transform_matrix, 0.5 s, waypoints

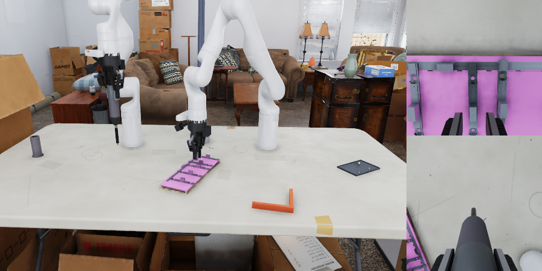R 374 -305 326, -1 0 -100, -62 -78 0, 38. L 348 9 77, -1 0 -100, -93 37 1, 23. Camera 1581 92 585, -94 -4 -33, -5 100 0
right matrix: 0.784 -0.621 -0.012 0.374 -0.621 -0.784 0.004 -0.305 -0.012 0.004 -1.000 0.326; gripper: 0.038
left matrix: -0.375 -0.927 -0.007 0.348 -0.927 0.375 -0.002 0.009 0.005 0.005 -1.000 0.077; gripper: 0.023

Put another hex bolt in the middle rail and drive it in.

right matrix: 0.783 -0.622 -0.008 0.378 -0.622 -0.783 -0.003 -0.329 -0.005 0.007 -1.000 0.328; gripper: 0.028
left matrix: -0.376 -0.927 -0.006 0.348 -0.927 0.376 -0.002 0.009 0.004 0.005 -1.000 0.077
